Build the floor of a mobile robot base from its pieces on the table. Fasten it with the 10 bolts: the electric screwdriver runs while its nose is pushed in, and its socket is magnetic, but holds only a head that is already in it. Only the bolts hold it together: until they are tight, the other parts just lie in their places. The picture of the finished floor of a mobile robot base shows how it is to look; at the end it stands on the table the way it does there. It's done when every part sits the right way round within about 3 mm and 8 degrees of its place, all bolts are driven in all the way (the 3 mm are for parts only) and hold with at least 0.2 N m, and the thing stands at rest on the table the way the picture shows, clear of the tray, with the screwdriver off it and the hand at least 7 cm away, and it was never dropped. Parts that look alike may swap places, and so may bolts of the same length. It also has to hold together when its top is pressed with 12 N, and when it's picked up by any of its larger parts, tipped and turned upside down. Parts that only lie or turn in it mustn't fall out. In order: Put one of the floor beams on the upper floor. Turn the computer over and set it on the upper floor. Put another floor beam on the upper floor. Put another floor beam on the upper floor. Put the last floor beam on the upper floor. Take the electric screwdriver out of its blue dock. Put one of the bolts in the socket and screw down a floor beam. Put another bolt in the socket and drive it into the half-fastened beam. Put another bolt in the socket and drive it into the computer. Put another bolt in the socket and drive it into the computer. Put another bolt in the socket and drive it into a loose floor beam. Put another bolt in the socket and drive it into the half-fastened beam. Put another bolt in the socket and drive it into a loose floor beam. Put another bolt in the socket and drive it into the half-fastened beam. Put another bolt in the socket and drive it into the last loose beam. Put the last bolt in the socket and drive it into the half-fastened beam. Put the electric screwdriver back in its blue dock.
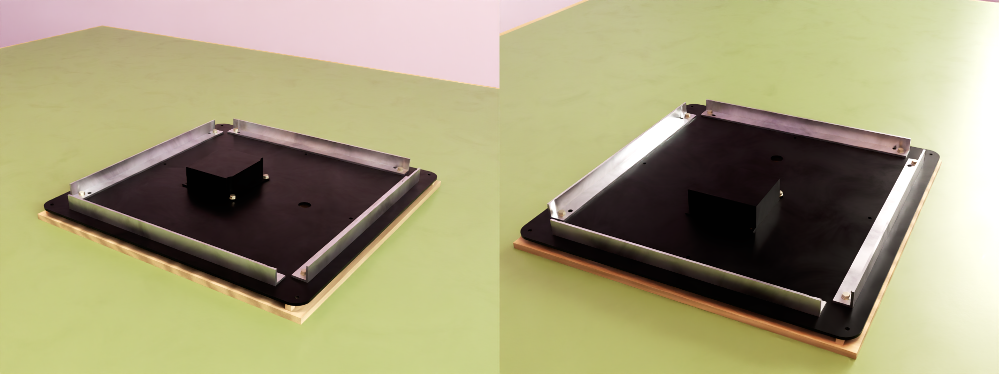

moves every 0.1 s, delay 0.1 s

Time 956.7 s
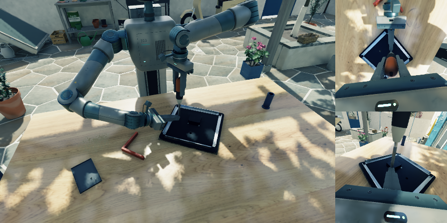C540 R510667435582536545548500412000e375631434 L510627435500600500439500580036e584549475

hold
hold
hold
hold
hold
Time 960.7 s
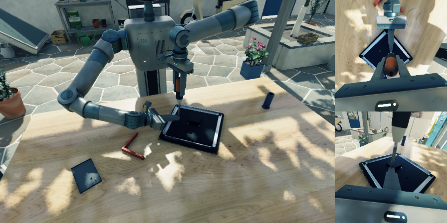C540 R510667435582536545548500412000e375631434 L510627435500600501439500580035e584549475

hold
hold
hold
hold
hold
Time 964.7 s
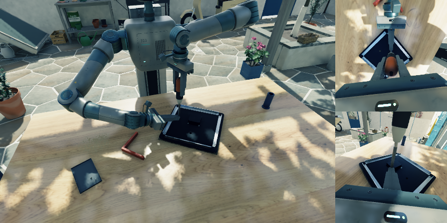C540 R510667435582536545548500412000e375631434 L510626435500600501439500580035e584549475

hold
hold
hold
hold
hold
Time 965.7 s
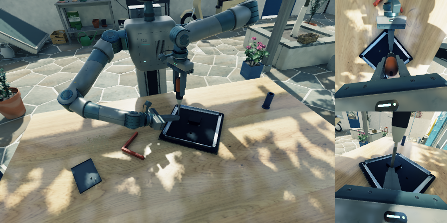C540 R510667435582536544548500412000e375631434 L510626435500600501439500580035e584549475

hold
hold
hold
hold
hold
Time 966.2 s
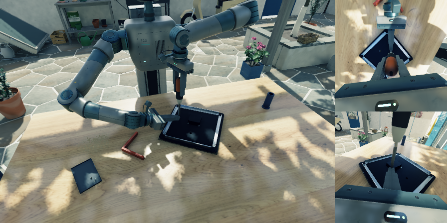C540 R510667435582537545548500412000e375631434 L510626435500600500439500580035e584549475

hold
hold
hold
hold
hold
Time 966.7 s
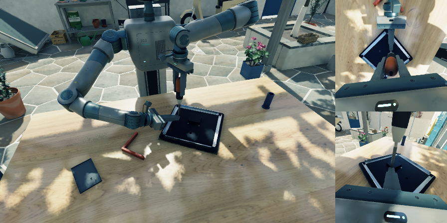C540 R510667435582536545548500412000e375631434 L510626435500600500439500580035e584548475

hold
L500498501500501500500
L500499501
hold
hold
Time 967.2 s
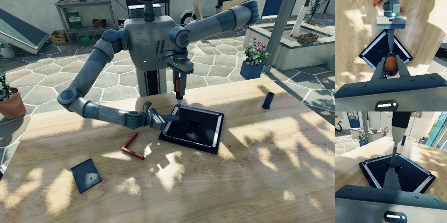C540 R510667435582537545548500412000e375631434 L510626435500600501440500580035e584549475

hold
hold
hold
hold
hold
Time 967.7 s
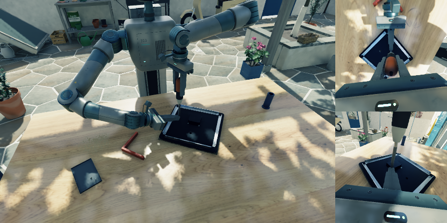C540 R510667435582536545548500412000e375631434 L510626435500600501440500580035e584549475

hold
hold
hold
hold
hold
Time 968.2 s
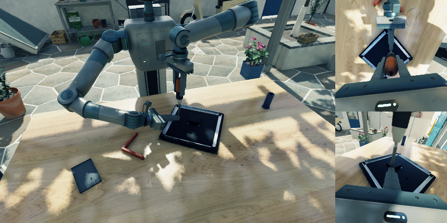C540 R510667435582537544548500412000e375631434 L510627435501600500440500580035e584549475

hold
hold
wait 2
R501500502
hold
hold
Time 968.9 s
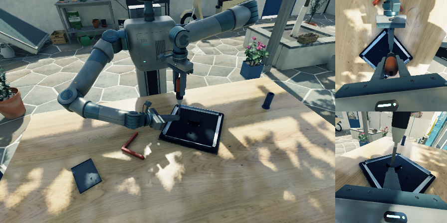C540 R510667435582536545548500412000e375631434 L510627435501600501440500580035e583548475

hold
hold
hold
hold
hold
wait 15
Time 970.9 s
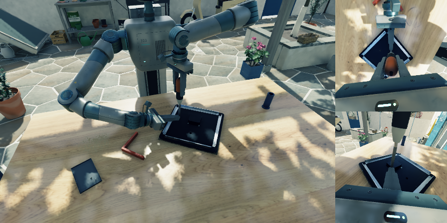C540 R510667435582536545548500412000e375631434 L510627435501600501440500580035e583549475

hold
hold
hold
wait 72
R501499501500500500514
R501499501500500500509
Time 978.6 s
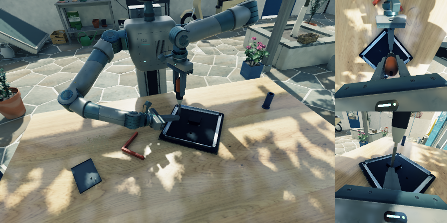C540 R510667435582536545548500412000e375631434 L510627435501600501440500580035e584549475

R500499501
R497499500
R494500498
R487501493499501501500
R481503488499502502504
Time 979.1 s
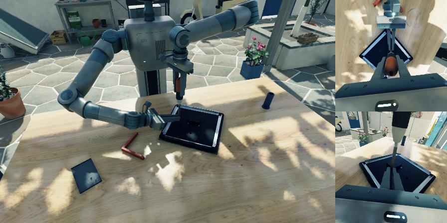C540 R509667435582536545548500412008e374631434 L510627435500600500440500580035e584549475

R473504482498505504500 L497499498
R467504477497508506500e473482506 L492501494
R462503472496512509500 L483503486
R459503468495516512500 L473505478
R457503467495518514500 L465509470
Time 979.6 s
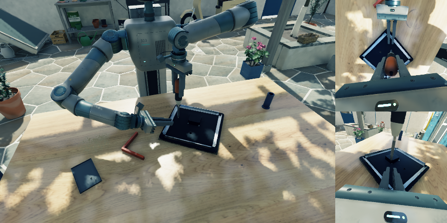C540 R497669426583544535539500408012e363623437 L507628432500600500440500580035e579550472

R457502465496519515500 L459514467e454512472
R457502464496519515500 L462518471
R458501464497519516500 L470521478
R458501465498519516500 L481522488
R458500465499520516500e487462504 L490520495
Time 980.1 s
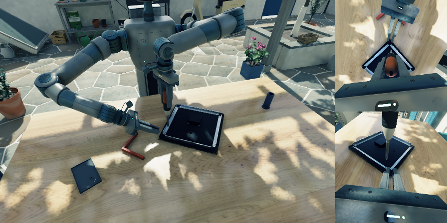C540 R479671411578562510513500401012e352608440 L492635420501600501440500580035e564555462

R457500466500520516500 L496516500
R456499468500520516500 L499510502
R454500468501520516500 L500506502
R454499467502520516500
R454500467504520516500
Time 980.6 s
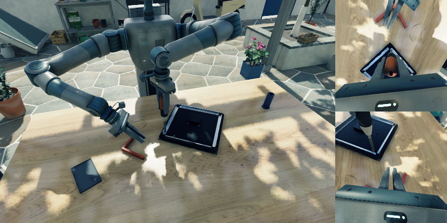C540 R461671396562578490485500401012e347595442 L490641419500600500440500580035e563557460

R455500468504519516500e504480497
R455500470505519516500 L501498502e498503500
R455499470506519516500e509482493
R455500471507520515500
R456497471507520515500
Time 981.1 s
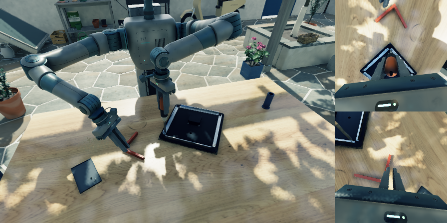C540 R442672383540590482458501409012e348588441 L490641419500600500440500580035e563557460

R456498472508520514500
R456498473508519514500
R456498473509519513500
R457498474510519513500e524492485
R457499474511519512500
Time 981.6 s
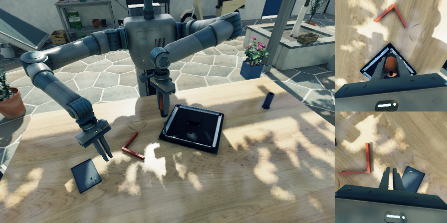C540 R424671370517597486435501424012e354584437 L490641419500600500440500580035e563557460

R459499474511519511500
R464502478510517509500
R471509483508514507500
R480516489505509505500
R488519494503505504500
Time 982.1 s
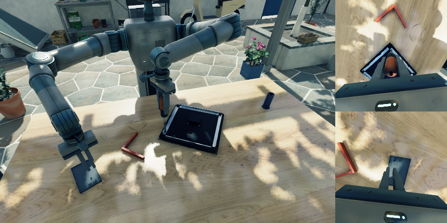C540 R409673361503600498418501442012e363585432 L490641419500600500440500580035e563558460

R495517498
R499512500500501501500
R500507501
hold
hold
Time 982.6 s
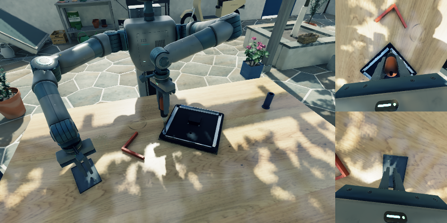C540 R407680359500600500417500445012e365588431 L490641419500600500440500580035e563558460

hold
hold
hold
hold
hold
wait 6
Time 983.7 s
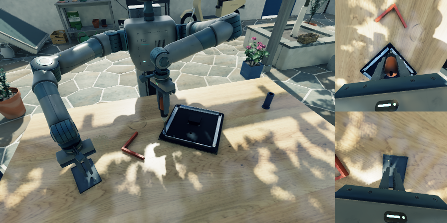C540 R407680359500600500417500445012e365588431 L490641419500600500440500580035e563558460

hold
hold
hold
hold
hold
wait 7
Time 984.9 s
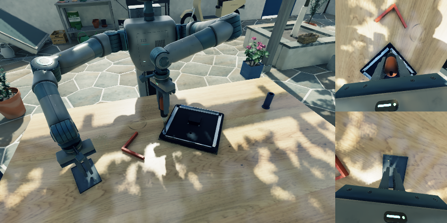C540 R407680359500600500417500445012e365588431 L490641419500600500440500580035e563558460

hold
hold
hold
hold
hold
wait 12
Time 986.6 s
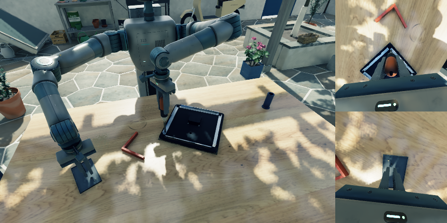C540 R407680359500600500417500445012e365588431 L490641419500600500440500580035e563558460

hold
hold
hold
hold
hold
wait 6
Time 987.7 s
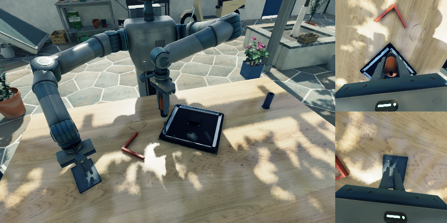C540 R407680359500600500417500445012e365588431 L490641419500600500440500580035e563558460

hold
hold
hold
hold
hold
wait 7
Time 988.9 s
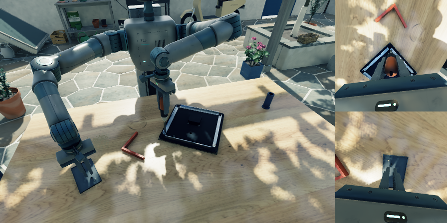C540 R407680359500600500417500445012e365588431 L490641419500600500440500580035e563558460

hold
hold
hold
hold
hold
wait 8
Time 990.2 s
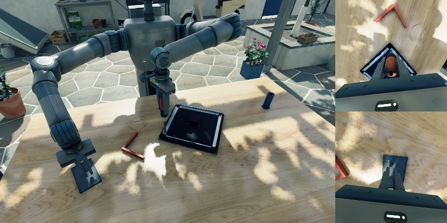C540 R407680359500600500417500445012e365588431 L490641419500600500440500580035e563558460

hold
hold
hold
hold
hold
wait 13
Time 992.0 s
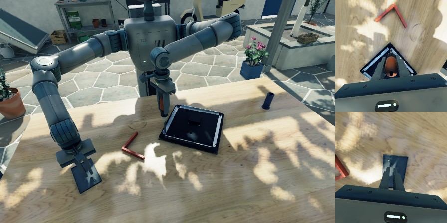C540 R407680359500600500417500445012e365588431 L490641419500600500440500580035e563558460

hold
hold
hold
hold
hold
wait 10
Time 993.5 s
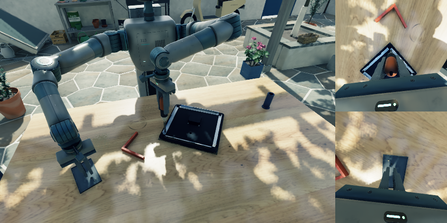C540 R407680359500600500417500445012e365588431 L490641419500600500440500580035e563558460

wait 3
R501499501
R502501501 L500500502
R502503500500501500500 L499501502
R503507500 L498501503
R503509499 L498500502
R502510500500501501500 L499500502
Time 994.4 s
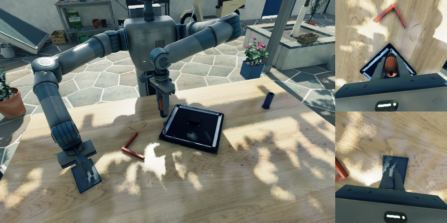C540 R408682359500600500416500445012e367590430 L490642420500600500440500580035e563558460

R501508501 L500501502
R501506502
L501501502
R501501501 L501502502
L501503502
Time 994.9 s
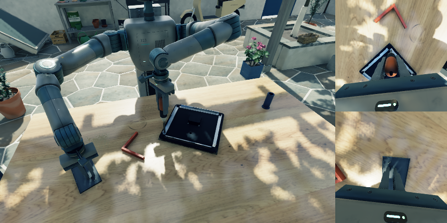C540 R408685359499600500416500446012e368591429 L489642420500600500440500580035e563559460

R500499501500500500497
hold
hold
R501498501499500500496
hold
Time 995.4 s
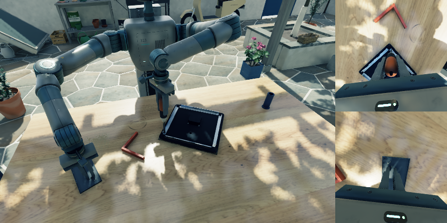C540 R408685359500600500416500446006e367591429 L489644420500600500440500580035e563559460

R501498502500500500497
R500498502500500500500
hold
L501498501
hold
hold
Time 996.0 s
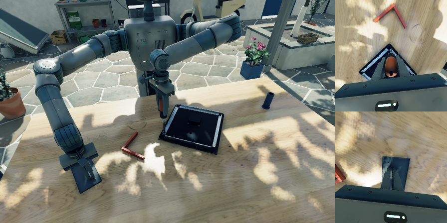C540 R408685359500600500416500446006e367591430 L489644420500600500440500580035e563559460

hold
R499498501
R496498501
R493498501
R491498501
R491498501
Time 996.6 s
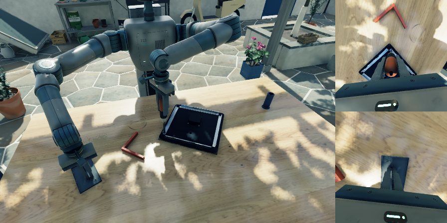C540 R406685359500600500416500446006e366591430 L489644420500600500440500580035e563559460

R493499501 L501498501500500499500
hold
R499499501500500500507
L501498502
hold
